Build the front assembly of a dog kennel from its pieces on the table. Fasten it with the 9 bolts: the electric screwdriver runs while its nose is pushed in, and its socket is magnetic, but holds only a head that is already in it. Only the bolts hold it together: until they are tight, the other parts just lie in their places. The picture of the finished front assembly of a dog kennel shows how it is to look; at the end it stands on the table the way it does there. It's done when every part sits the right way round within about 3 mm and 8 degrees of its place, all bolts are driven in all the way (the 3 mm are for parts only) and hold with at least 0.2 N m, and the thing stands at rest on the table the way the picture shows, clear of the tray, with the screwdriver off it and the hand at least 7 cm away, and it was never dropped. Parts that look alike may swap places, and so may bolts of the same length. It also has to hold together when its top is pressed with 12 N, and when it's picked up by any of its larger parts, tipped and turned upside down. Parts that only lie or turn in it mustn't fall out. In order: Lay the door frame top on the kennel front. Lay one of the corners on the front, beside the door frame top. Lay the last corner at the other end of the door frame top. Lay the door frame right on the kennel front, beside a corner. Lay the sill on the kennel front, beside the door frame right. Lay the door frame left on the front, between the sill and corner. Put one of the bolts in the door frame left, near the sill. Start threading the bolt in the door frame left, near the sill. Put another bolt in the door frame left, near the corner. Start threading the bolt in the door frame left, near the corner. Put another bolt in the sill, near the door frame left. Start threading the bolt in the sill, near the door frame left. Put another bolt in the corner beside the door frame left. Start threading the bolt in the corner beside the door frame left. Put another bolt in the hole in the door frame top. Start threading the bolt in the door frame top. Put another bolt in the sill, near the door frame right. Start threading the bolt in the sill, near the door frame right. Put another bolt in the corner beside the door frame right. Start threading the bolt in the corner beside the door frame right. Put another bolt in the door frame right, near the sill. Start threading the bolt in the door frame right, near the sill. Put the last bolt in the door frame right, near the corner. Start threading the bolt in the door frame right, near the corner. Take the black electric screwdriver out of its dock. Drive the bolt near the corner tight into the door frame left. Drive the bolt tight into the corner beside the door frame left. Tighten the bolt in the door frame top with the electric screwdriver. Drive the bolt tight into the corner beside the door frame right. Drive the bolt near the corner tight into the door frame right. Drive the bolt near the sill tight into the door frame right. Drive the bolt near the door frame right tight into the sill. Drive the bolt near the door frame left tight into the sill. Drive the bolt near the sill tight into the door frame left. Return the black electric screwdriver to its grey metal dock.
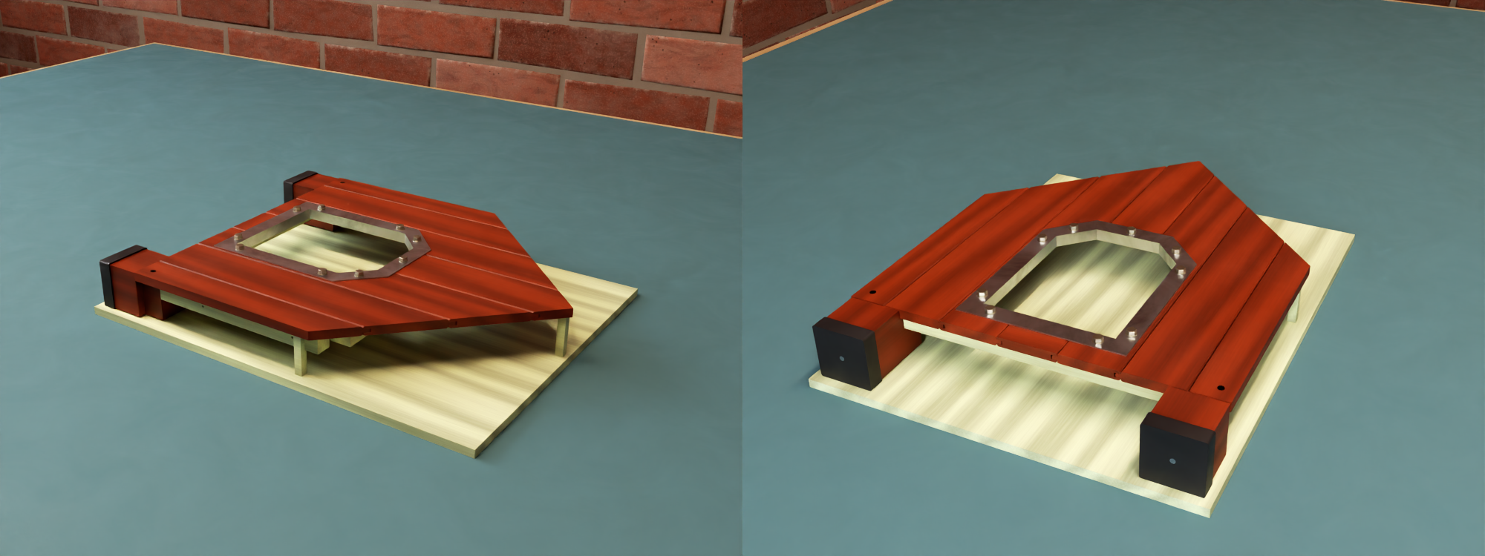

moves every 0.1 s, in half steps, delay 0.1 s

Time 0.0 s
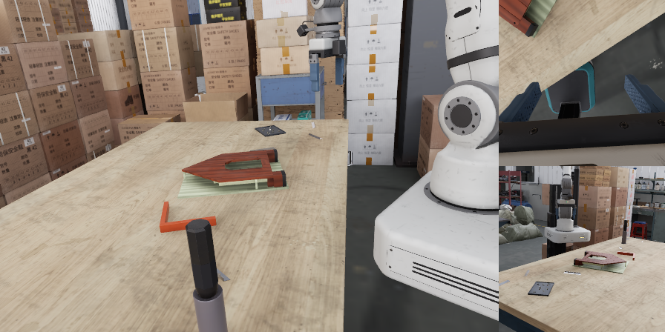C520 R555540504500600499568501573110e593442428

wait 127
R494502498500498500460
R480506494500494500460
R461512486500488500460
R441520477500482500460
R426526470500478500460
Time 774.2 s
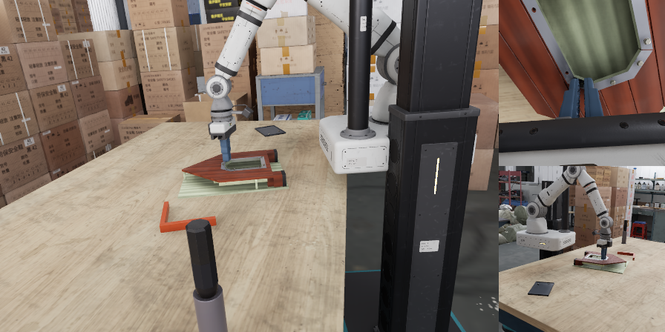C520 R478594522500600500475500403006e533461518

hold
hold
R500500500504500501500
R500502500510500500500
R500504500511522498500
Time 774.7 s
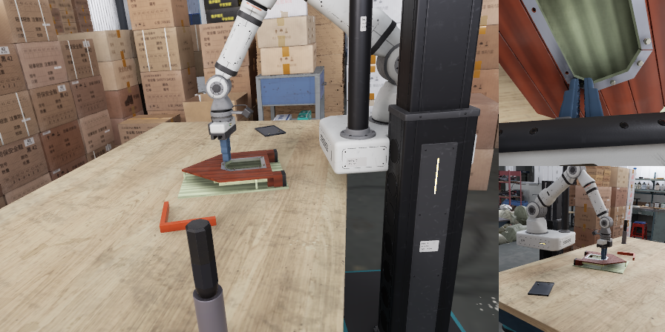C520 R478594522500600501474501403006e533461517

R500504500507564497500
R500504500501594498500
R500502500499604502500
R500502500499606502500
R500504500500606500500
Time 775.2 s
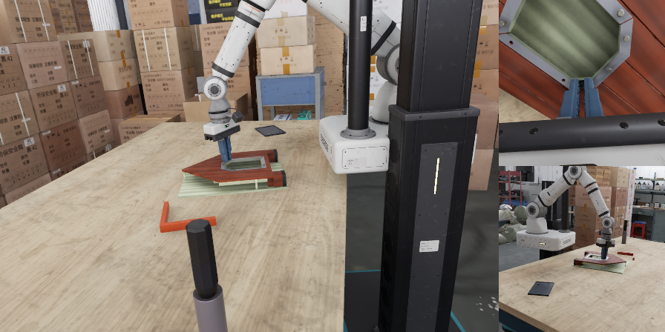C520 R478594522504600505420506441006e531462516

R502502501500606500500
R503502499500606500500
R503502499500606500500
R501502498500606500500
R501502498500606500500
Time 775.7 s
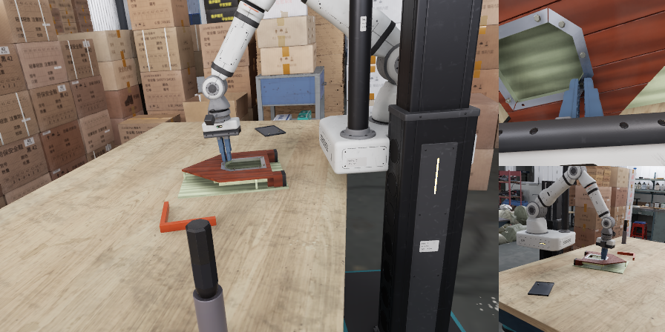C520 R478594523506600499406506533006e531462518

R501502498498604499500
R501502498498604499500
R501504498500606500500
R500504500500606500500
R500504500499604502500
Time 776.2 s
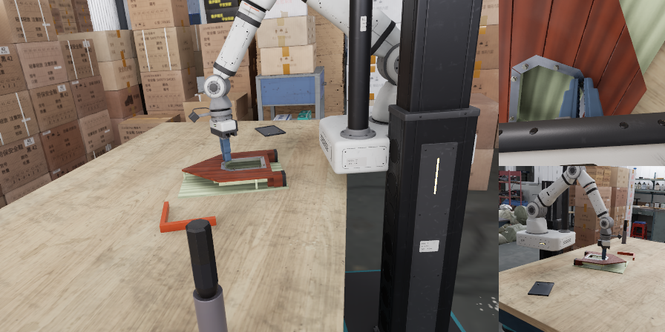C520 R478594523502600495474506596006e532461520

R500504500499604502500
R500504500500606500500
R500504500498606499500
R500502500500604500500
R500502500500604500500
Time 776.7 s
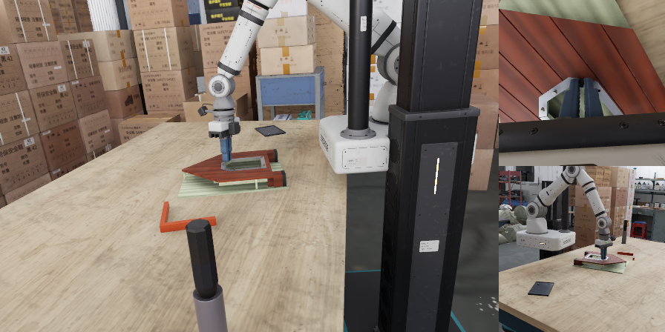C520 R478594523497600494557506582006e533460519

R500502500500606500500
R500502500499606502500
R500502500499604502500
R500502500500604500500
R498502499498606499500
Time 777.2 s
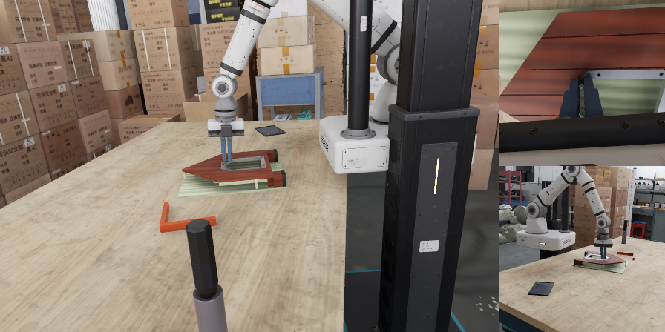C520 R478594523493600500599507491006e534459517

R498502499500606500500
R500502500500606500500
R500502500499606502500
R500502500499604502500
R500502500499582502500
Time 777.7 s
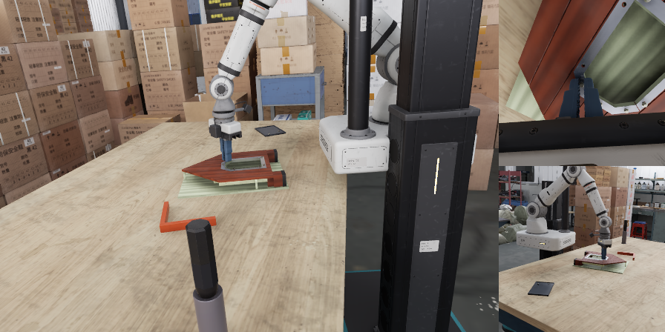C520 R478594522496600505557507418006e533460516

R500502500499542502500
hold
hold
hold
hold
hold
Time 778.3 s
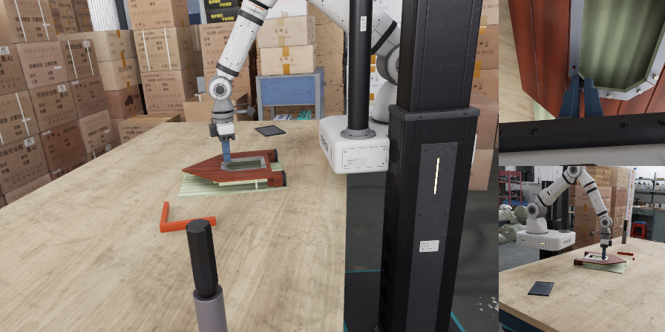C520 R478594522498600507523507403006e533460515

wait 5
R500500500500500500514
R500500500500500500508
hold
hold
hold
hold
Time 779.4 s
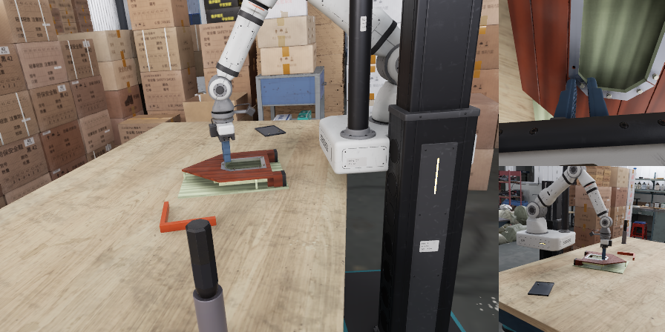C520 R478594522498600507523507403014e533460515

hold
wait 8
R500500500498494499500
R500500500492474497500
R500500500489450495500
R502498501491424496500
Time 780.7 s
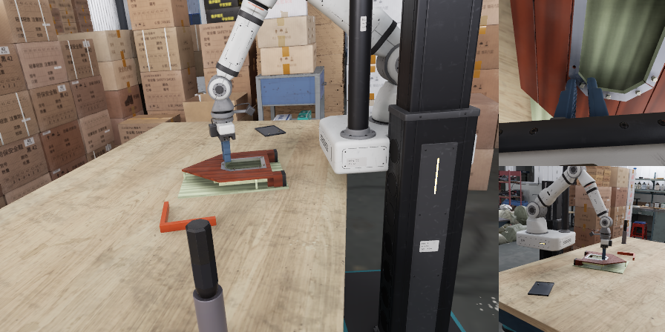C520 R478594522498600504531505405014e533460516

R500498500497406498500
R501498498500400500500
R501500498500400500500
R500500500500400500500
R500500500501398498500
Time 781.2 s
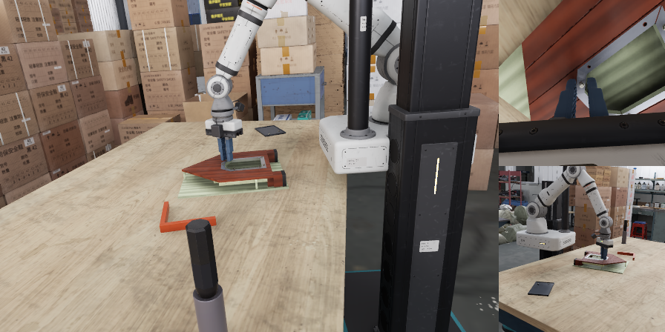C520 R478594522499600499594500465014e533460518

R500500500501398498500
R500500500500398500500
R502498501500400500500
R502498501500400500500
R500500500501400498500
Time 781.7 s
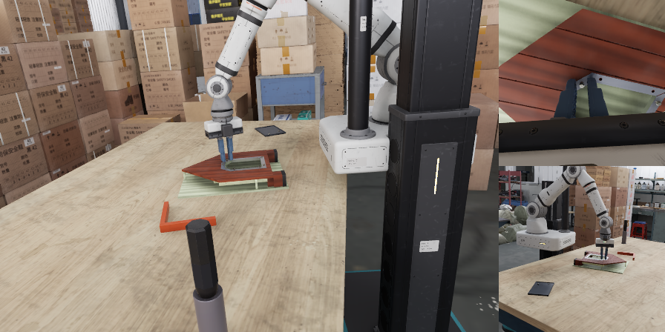C520 R478594523500600499584500554014e533460518

R500500500501398498500
R500500500500398500500
R500500500500400500500
R500500500501400498500
R500500500501398498500
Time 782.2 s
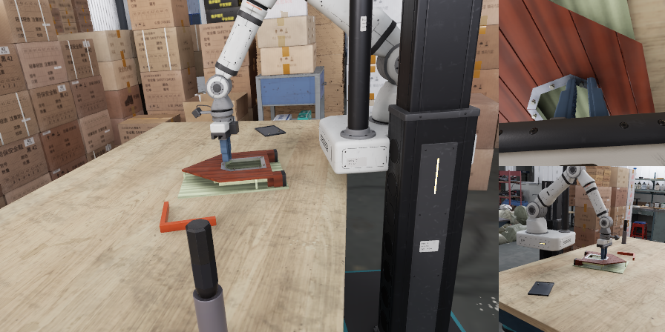C520 R478594523501600500507500600014e533460517

R500500500500398500500
R502500501500400500500
R500500500500400500500
R500500500500400500500
R500500500500398500500
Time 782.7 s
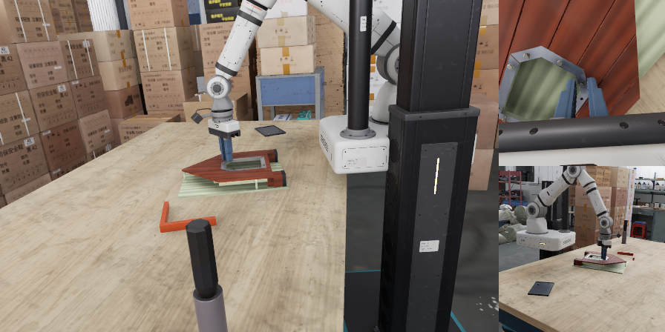C520 R478594523501600501424500565014e533460517

R500500500501398498500
R499498502501400498500
R499498502500400500500
R500500500500400500500
R500500500500398500500
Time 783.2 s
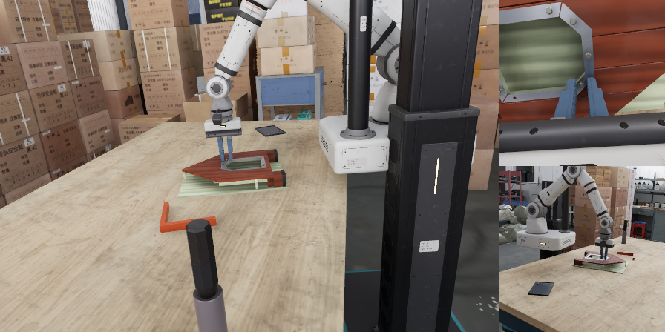C520 R478594523500600501402500479014e533460517

R500500500500398500500
R500498500500400500500
R500500500500400500500
R500500500500406500486
R502500501500440500500
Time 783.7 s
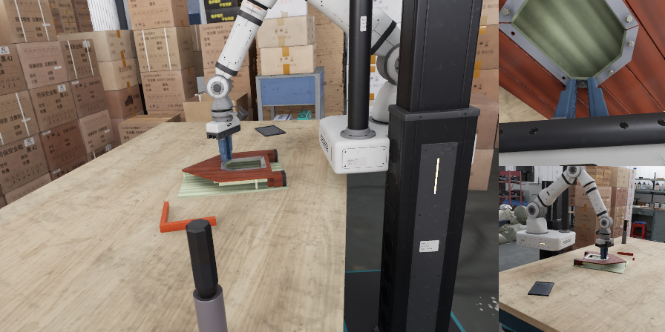C520 R478594522499600501450500413014e533460518

hold
R500500500500496500500
hold
hold
R500500500
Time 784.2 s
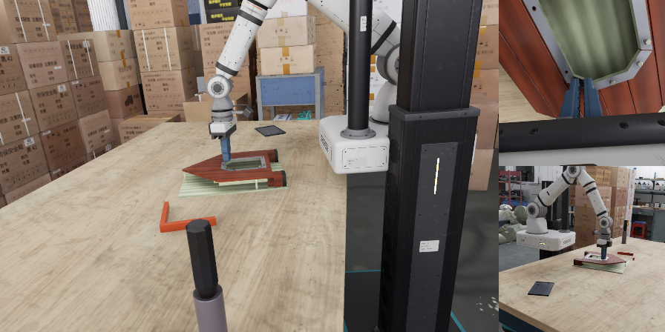C520 R478594522499600501475500403005e533460518

hold
hold
hold
hold
hold
hold
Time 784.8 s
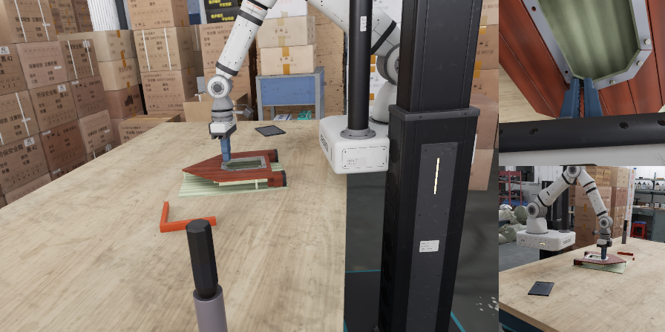C520 R478594522499600500475500403005e533460518

hold
hold
R500500500503500499500
R501502498509500497500
R501504498512524496500
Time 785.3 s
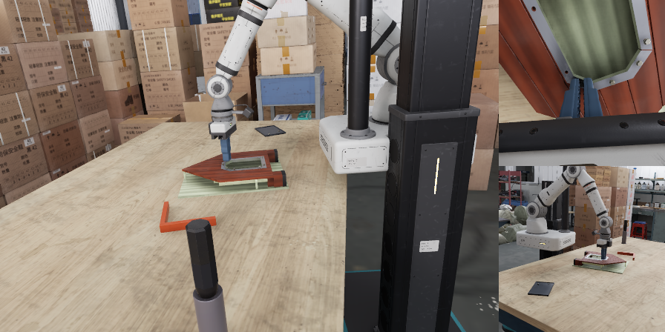C520 R478594522499600501475501403005e533460517

R501504498507564497500
R501504498500594500500
R501504498497604501500
R501504498498606499500
R501504498500608500500
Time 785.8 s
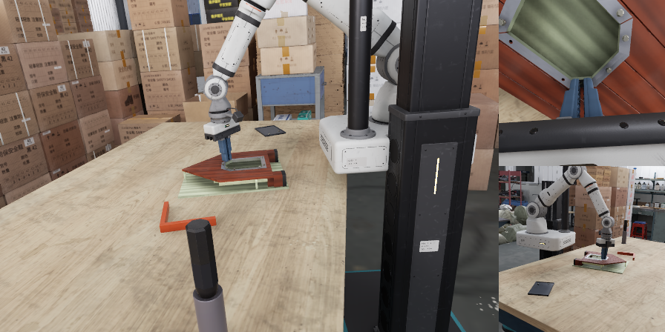C520 R478594523504600505426506433005e532461516

R502504497500608500500
R502504497499606502500
R501504496497606501500
R501502496497606501500
R501502496498606499500
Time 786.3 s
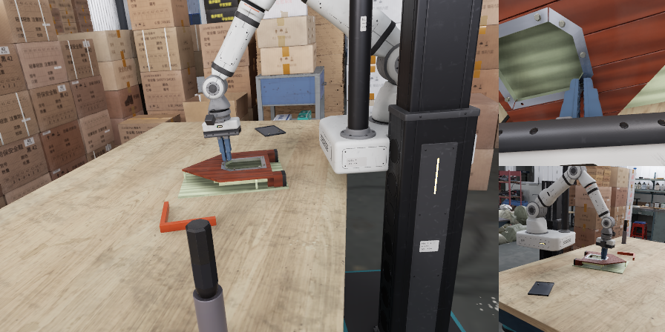C520 R478594523506600500403506523005e531462518

R501502496498606499500
R499502497497608501500
R499502497499608502500
R499502497499606502500
R498504496499606502500
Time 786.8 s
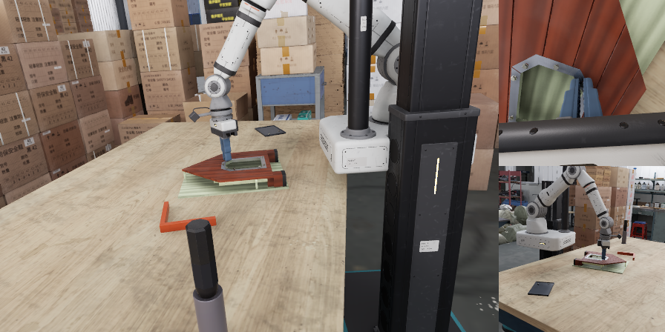C520 R478594523503600495473506596005e533461519

R498504496497608501500
R498504496497608501500
R498504496499606502500
R498504496499606502500
R497504498497606501500
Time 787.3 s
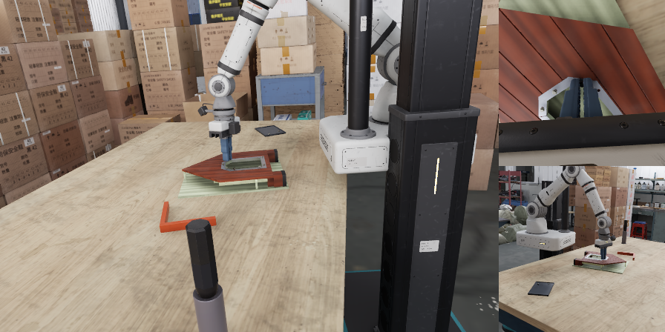C520 R478594523497600495556506582005e534460519

R497504498497606501500
R497502498499606502500
R497502498499606502500
R497502498499606502500
R497504498499606502500
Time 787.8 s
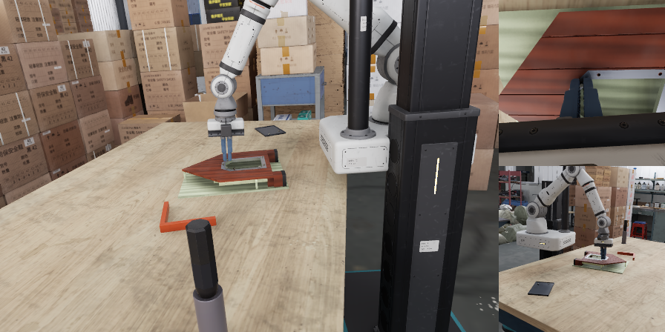C520 R478594523494600500599506491005e534459517

R497504498499606502500
R497504498499606502500
R497504498499608502500
R497502498501608503500
R497502498501584503500
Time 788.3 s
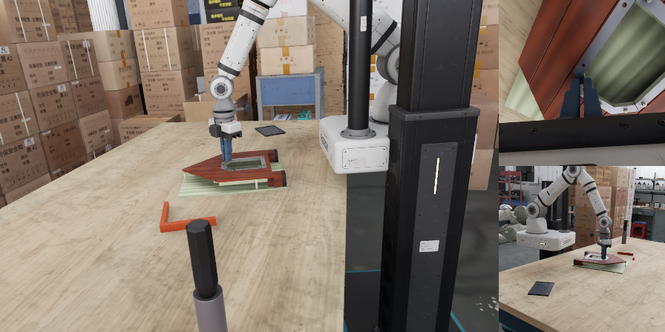C520 R478594522497600506549506413005e533460516

R497502498499542502500
hold
hold
hold
hold
hold
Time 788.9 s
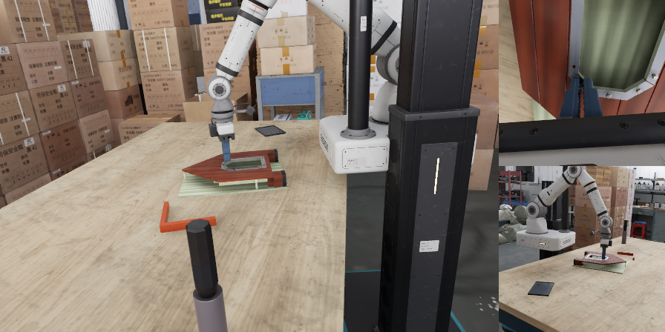C520 R478594522499600507523507403005e533460515

hold
hold
hold
hold
R497500498
R498500499499500502514
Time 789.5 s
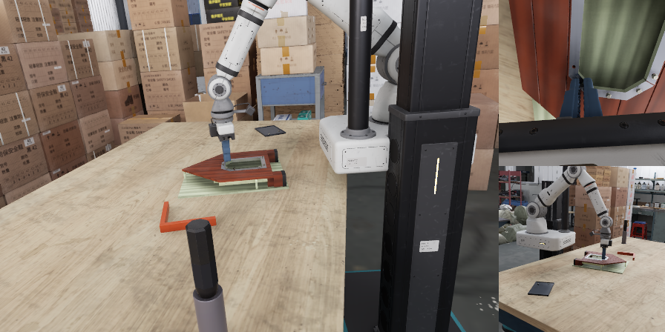C520 R478594522499600507523507403005e533460515

R498500499499500502509
hold
hold
hold
hold
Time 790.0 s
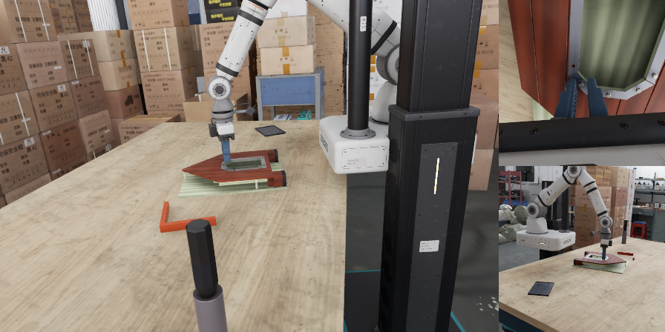C520 R478594522498600506523507403014e533460515

hold
hold
hold
hold
hold
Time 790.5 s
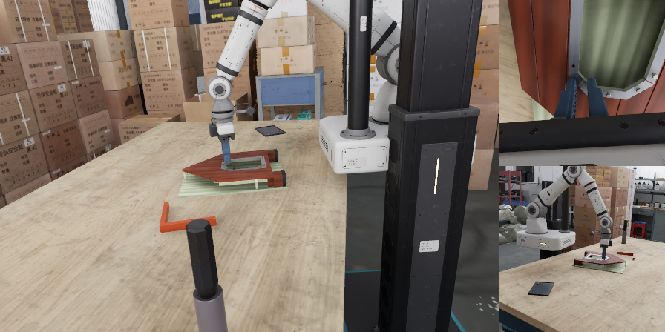C520 R478594522498600506523506403014e533460516

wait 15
R500498500
R500494500
R499486502500498500500
R499478509500494500500
R500474522500488500503
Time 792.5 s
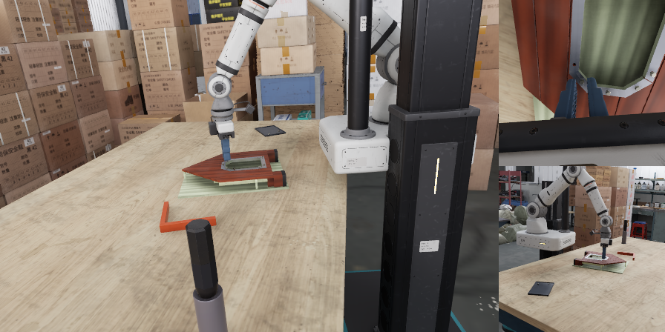C520 R478592522498600506524506403014e534459516

R500474543498476499500
R499478562499464497496
R499488584499454497500
R503496596498446499500
R507498604500442500500
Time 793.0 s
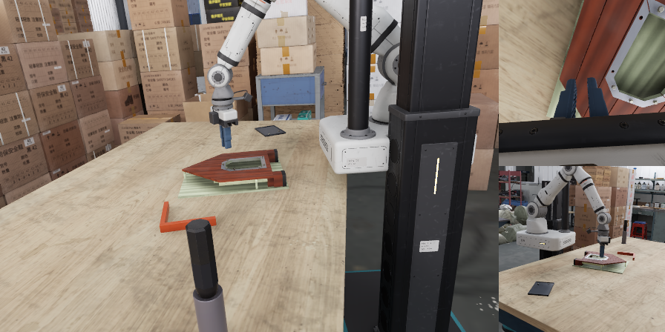C520 R478587538498600504552505415011e537457523

R510498606500440500500
R513498605501440498500
R518498606503440499500
R524498603502440501500
R531498601502440501500
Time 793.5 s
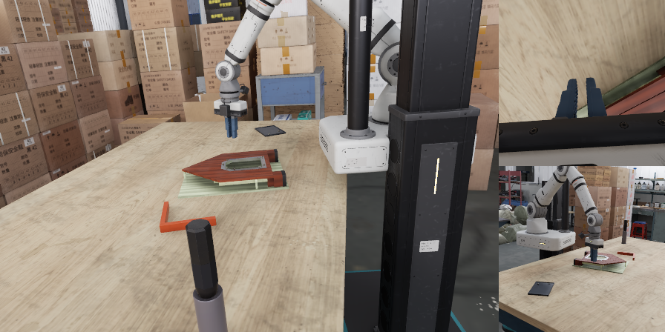C520 R481586566495600502589505454011e540458538

R534498600504440501500
R535498601504442501500
R541496600504442501500
R548498597504442501500
R550498597506444502500
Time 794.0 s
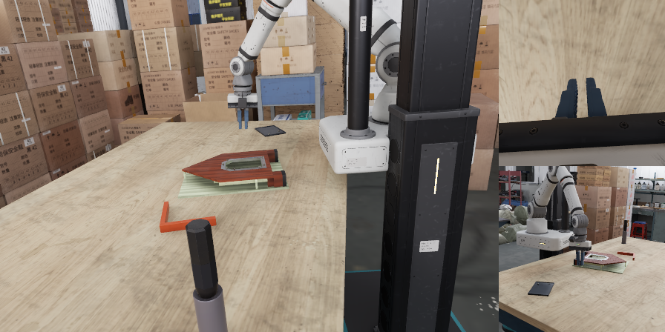C520 R493586595493600502599507512011e548460556

R553498596506444502500
R555502593507444500500
R557504587507444500500
R561502585507444500500
R565500583509444501500
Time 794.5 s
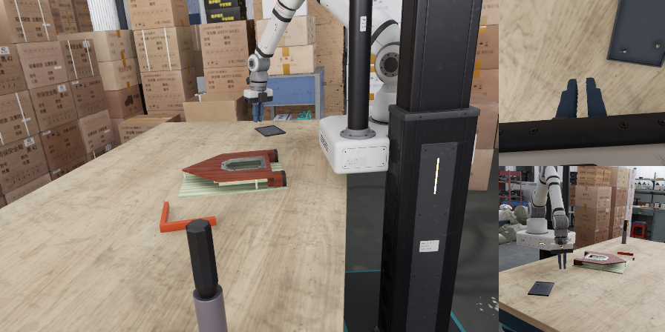C520 R506586617490600503583506555011e555462566

R565504578510448500500
R566510571508452498500
R556524557507460500500
R544536542507470500500
R526548525506482499500
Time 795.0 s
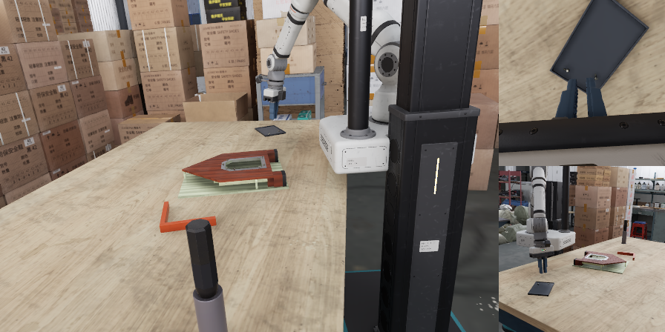C520 R523591637488599505551502586011e565466578

R514552512503490499500
R508548503
R503534499
R499518497
hold
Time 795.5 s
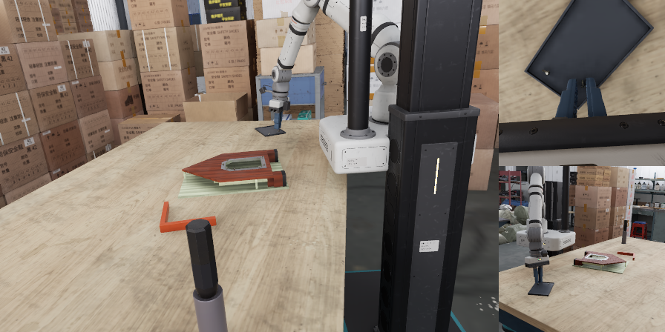C520 R525601638488599506547500588011e564472583

R500500500
hold
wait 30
R502502501500496500500
R503504502500492500500
R502506501500492500500
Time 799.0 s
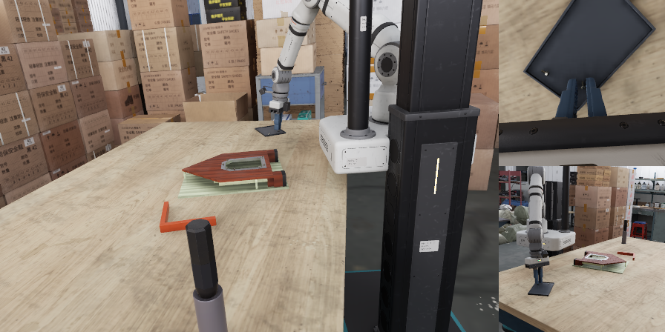C520 R525602638488599506545500589011e563473583

R500508500
R500508500
R500506500
R500506500
R500506500
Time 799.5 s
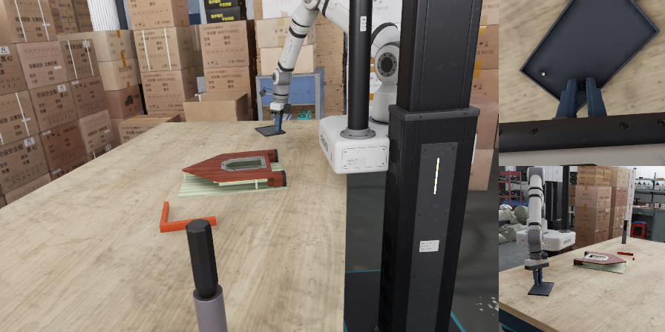C520 R525604638488599505543500590011e563474584

R500506500
R500500500
hold
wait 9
R501500498500500500497
hold
